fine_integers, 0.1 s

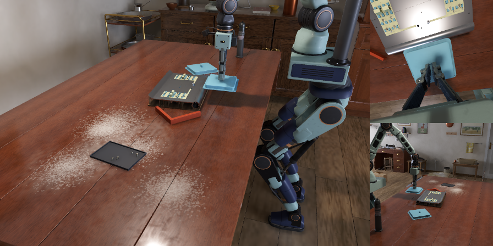R 362 235 105, 1 0 -100, 10 -99 0, 7. Base. Camera 100 1425 554, 29 -82 -49, -94 -34 0
36151,23463,10468,31345,1579,113,662,0,0,0

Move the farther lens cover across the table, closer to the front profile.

32827,24550,7837,31335,1579,4,39,2,-1,0
